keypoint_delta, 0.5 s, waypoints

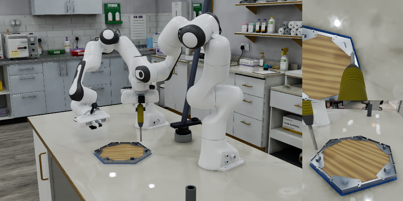R -306 602 1951, 62 26 -74, -77 0 -64, 2. L -67 487 1857, -1 100 4, 98 0 20, 34. Camera 707, 0 23 97, 100 2 0

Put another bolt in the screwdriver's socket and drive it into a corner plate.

R500500500496500497503500503 L499494501494500498508500501
